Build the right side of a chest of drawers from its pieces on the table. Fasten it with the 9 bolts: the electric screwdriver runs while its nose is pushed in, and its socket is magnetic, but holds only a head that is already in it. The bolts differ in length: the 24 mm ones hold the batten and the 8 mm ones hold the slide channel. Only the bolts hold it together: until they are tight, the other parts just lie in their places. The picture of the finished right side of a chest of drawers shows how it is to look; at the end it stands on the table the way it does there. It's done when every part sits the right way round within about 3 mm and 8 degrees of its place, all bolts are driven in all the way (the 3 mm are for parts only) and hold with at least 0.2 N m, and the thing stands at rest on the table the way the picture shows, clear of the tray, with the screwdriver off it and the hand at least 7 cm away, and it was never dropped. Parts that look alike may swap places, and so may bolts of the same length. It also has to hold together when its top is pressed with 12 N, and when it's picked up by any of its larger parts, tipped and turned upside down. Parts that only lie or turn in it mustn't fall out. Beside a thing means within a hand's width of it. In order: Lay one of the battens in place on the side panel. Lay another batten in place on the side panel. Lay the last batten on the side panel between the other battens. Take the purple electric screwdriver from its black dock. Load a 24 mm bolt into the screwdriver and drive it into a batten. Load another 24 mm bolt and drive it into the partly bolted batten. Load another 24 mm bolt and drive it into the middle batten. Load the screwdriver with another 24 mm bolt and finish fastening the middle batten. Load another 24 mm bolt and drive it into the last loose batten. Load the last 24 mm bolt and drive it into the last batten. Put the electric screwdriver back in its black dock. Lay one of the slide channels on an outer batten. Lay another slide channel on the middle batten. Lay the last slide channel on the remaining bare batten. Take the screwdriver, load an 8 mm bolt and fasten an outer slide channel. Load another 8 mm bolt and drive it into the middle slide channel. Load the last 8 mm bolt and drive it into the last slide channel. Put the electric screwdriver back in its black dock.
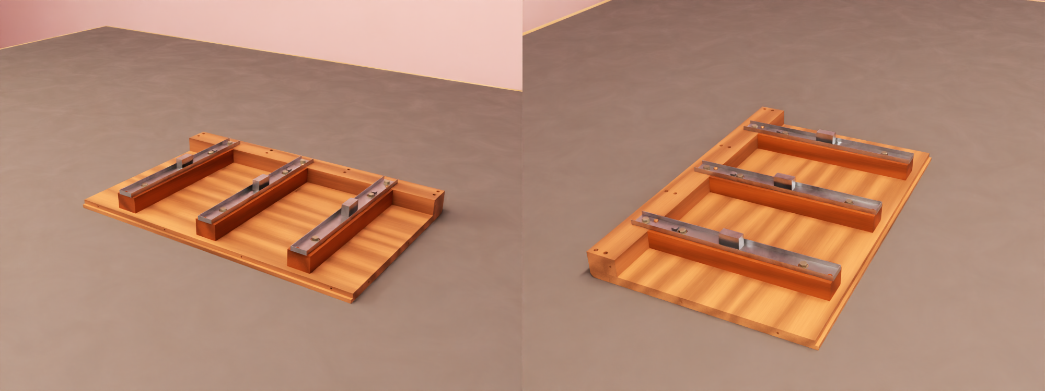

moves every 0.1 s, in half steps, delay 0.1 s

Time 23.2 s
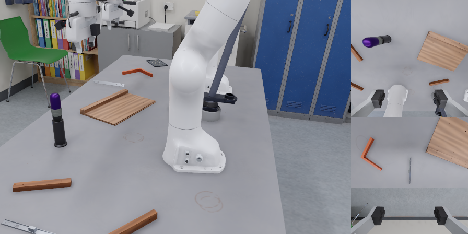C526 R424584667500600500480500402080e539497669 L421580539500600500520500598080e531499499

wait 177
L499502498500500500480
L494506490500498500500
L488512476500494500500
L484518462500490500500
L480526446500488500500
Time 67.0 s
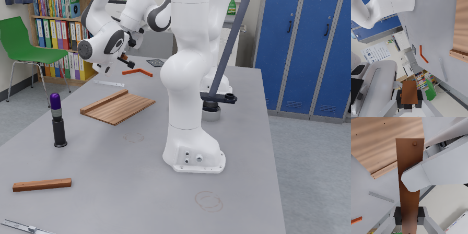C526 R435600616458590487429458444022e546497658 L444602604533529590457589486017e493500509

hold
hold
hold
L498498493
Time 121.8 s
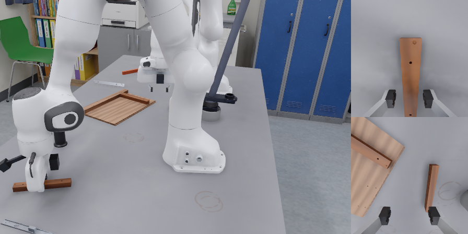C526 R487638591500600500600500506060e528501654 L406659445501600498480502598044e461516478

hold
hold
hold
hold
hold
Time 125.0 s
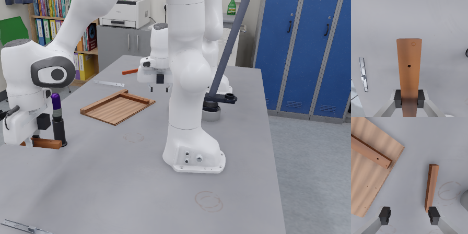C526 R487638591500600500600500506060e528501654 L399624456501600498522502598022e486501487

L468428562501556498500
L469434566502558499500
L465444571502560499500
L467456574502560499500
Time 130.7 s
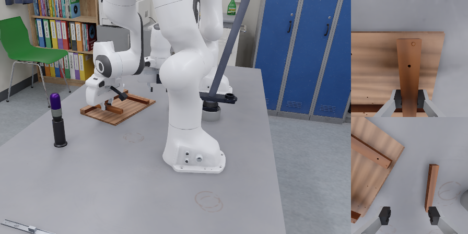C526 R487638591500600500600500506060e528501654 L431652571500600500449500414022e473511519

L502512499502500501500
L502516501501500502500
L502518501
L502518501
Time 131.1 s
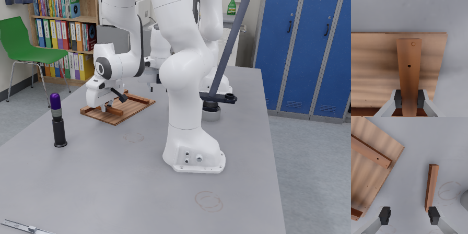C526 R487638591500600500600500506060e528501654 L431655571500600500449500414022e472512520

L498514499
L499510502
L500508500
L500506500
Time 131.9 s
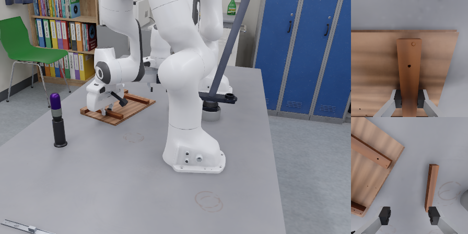C526 R487638591500600500600500506060e528501654 L431659571499600501449500414022e470515522

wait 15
L501504498500500500515
L501504498500500500514
hold
hold
hold
hold
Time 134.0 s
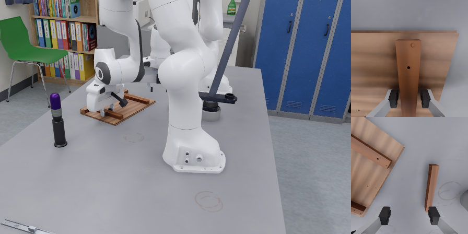C526 R487638591500600500600500506060e528501654 L431659571499600501449500414036e469515522

L500498500
L500492500
L500482500
L500472500
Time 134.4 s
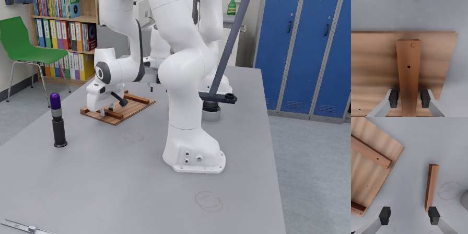C526 R487638591500600500600500506060e528501654 L431658571499600501449500414036e470514522

L499460498
L496448493
L489436487500500500509
L485430481
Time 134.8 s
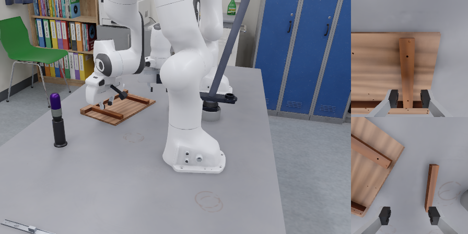C526 R487638591500600500600500506060e528501654 L430647570499600501449500414038e477507515

L478428475
L472428467
L469432462
L472440465
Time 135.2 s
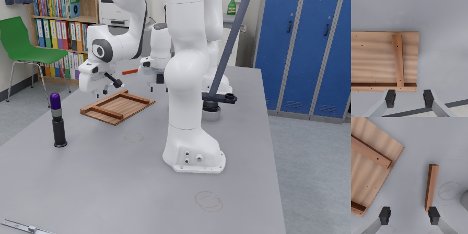C526 R487638591500600500600500506060e528501654 L425634564499600501449500414045e486502510

L477452471
L483468479
L489482487
hold
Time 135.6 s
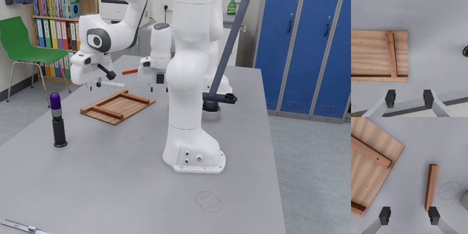C526 R487638591500600500600500506060e528501654 L421625559499600501449500414045e495499506

L499498498
hold
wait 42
R503502503500500500478
R511508505
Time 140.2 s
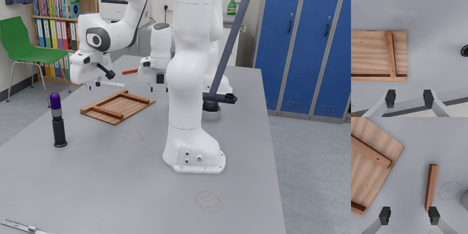C526 R487638591500600500600500506060e528501654 L421624558499600501449500414045e495499506

R522516510501500498500
R534528520
R542536529
R548544535
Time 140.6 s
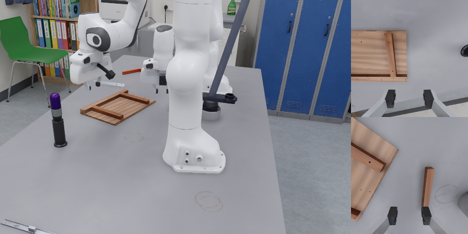C526 R492641593500600500600500506038e527501654 L421624558499600501449500414045e495499506

R545546532
R537548523501500498500
R525546513
R512544508
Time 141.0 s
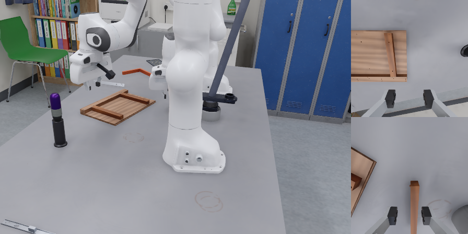C526 R501650599500600500600500506038e520504652 L421624558499600501449500414045e495499506

R503536503
R500528500
R500520500
R500514500
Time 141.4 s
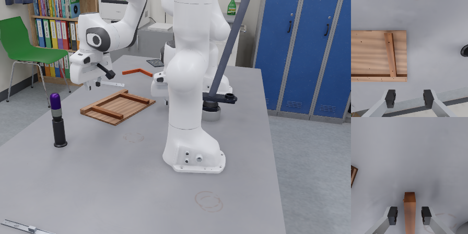C526 R502659600501600501600499506038e512510644 L421624558499600501449500414045e495499506

hold
R500502500
hold
hold
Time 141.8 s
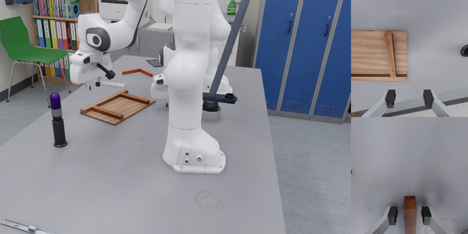C526 R502660600501600500600499506038e511510643 L421624558499600501449500414045e495499506

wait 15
R500500500500500500462
hold
hold
hold
hold
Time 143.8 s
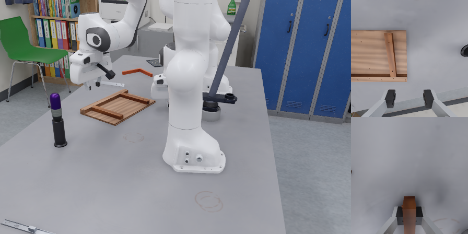C526 R502660600501600500600499506016e511510643 L421624558499600501449500414045e495499506

hold
hold
R500492500
R501484498
R501474498
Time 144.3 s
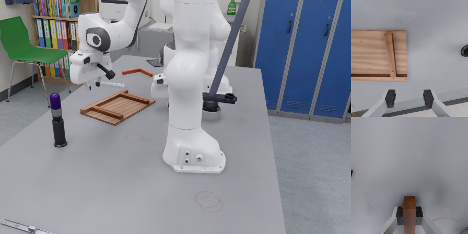C526 R502659600501600500600499506016e512510644 L421624558499600501449500414045e495499506

R501466498
R496456501
R488452505498498499500
R471450506
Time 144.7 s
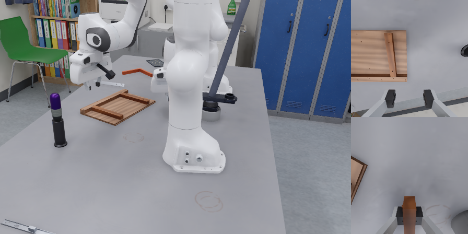C526 R502651600501600500600499507016e518505650 L421624558499600501449500414045e495499506

R454452508498496499500 L499498502501500498503
R437454511496494499500 L502492507503498497500
R427458517492492500500 L504482516507494496500
R420458519487490501500 L507468527515490492494
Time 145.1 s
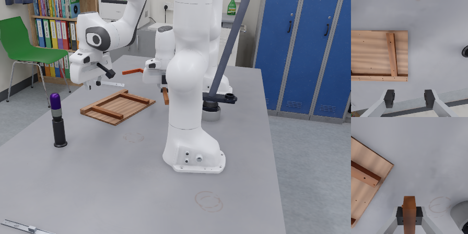C526 R489641603502600496599498512016e533499655 L421623560501600503451504413048e496499506

R417458520487486502500 L510456536520488487500
R412458518483482501500 L513442549526484482500
R412458518479480502500 L516432561529480477500
R409454520476478504500 L519424566530478473500
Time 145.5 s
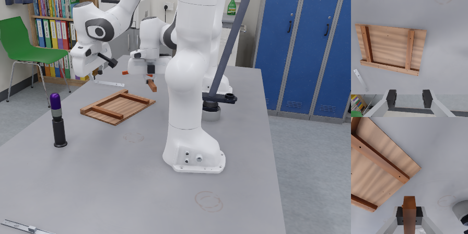C526 R473633607503599485597500523016e536499656 L424613568510598519461521411042e501498505

R409452520474474505500 L521422566533478470500
R409454522469470506500 L521418566534478468500
R409456522464468509500 L521418564532480468500
R409454520461466512500 L518420561530482467500
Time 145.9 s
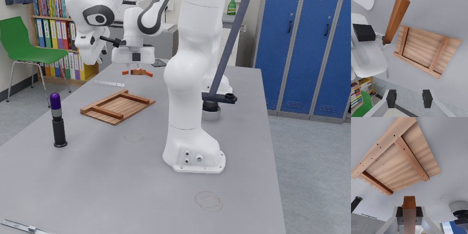C526 R454624611504594466590511542016e533499659 L428596582524586544483548414042e505497504

R410454518459466513500 L517432559528484468500
R413458519458466515500 L517452559522488473500
R420462519458468517500 L521474558516490480500
R434466514462474518500 L523498550510494486500
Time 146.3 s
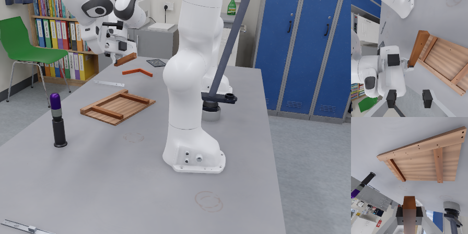C526 R435614615507581442574535557016e524500665 L432584595535571561504564423042e506497503

R449470512468480516500 L523516542507498491500
R464478509478486512500 L518524532
R478488504485490508500 L514524523
R490496499 L512520516
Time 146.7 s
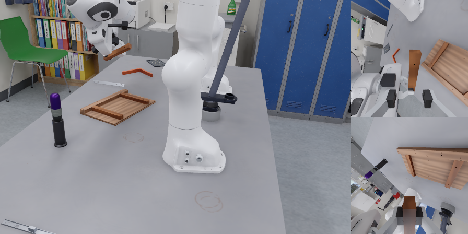C526 R425609618508568427561554558016e516503672 L436587603537567565509567426042e502498506

L509516513
L504506507
hold
hold
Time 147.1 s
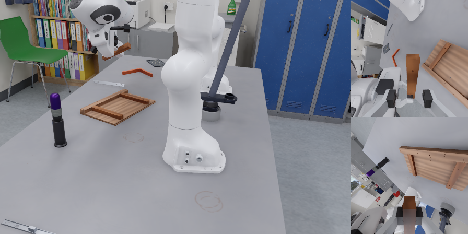C526 R424608617508567426560556557016e515504673 L438589605537567565508567426042e501498507

hold
hold
hold
hold
R500498500500498500500
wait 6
L500502500
L503506503
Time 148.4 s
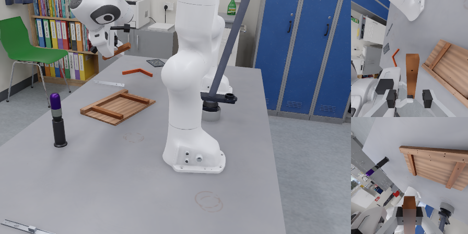C526 R425608617508567426560556558016e515504673 L438589605537567565509567426042e501498507

L504512507
L507520512
L508526517
L511528520501500502500
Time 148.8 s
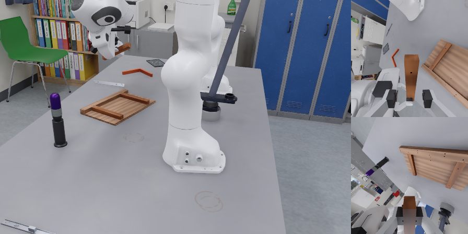C526 R425608617508567426560556558016e515504673 L439592606537567564509567426042e500499508

L511524520
L508520515
L505514512
L503508505
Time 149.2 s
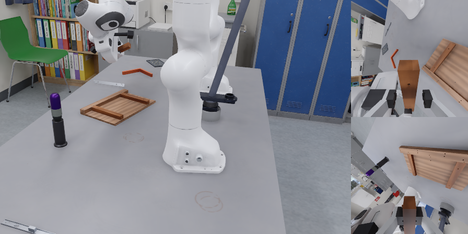C526 R425608617508567426560556558016e515504673 L441597610537567565508567426042e497500510

L501502502
hold
L500500500500498500460
L500500500500498500460
L500500500500500500460
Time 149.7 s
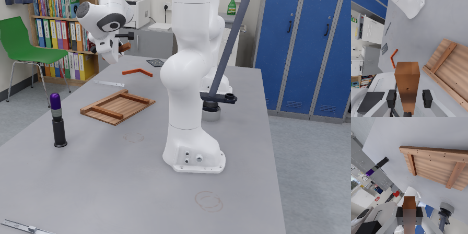C526 R425608617508567426560556558016e515504673 L441598611536567565508567426042e496500510

L500500500500500500472
hold
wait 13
R500500500500500500526
hold
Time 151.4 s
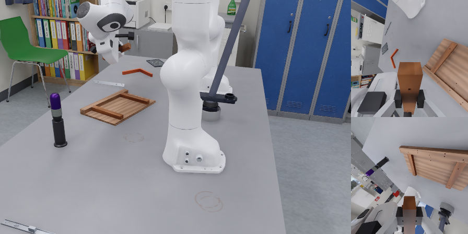C526 R424608617509567426560556558016e515504673 L441598611536567565508567427022e496500510

hold
hold
hold
hold
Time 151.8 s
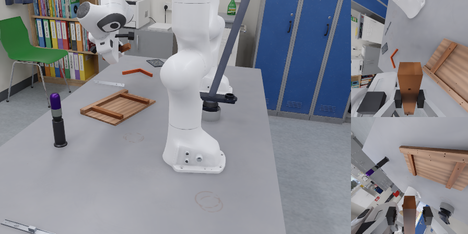C526 R424608617509567426560556558042e515504673 L441598611536567565508567426022e496500510

R499500502
R500494506
R500488515
R499476527
R497468539501502498500
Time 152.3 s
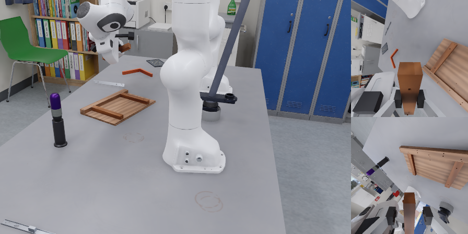C526 R425606620508567426560556558042e517503672 L441598611536567565508567426022e496500510

R499466554502504494500
R504470566505508491518
R511480578508516486500 L497496495
R520490585512522479500 L496492493498500499500
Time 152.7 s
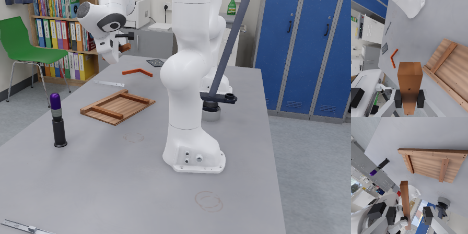C526 R426599634508569428567550555052e523500672 L441598611536567565508567426022e496500510

R526504593516528473500 L493492488495496496500
R532516599518534468500 L494496486490490491500
R537524602520538466500 L495502482484484485500
R540530601522540467500 L497510482476478481500
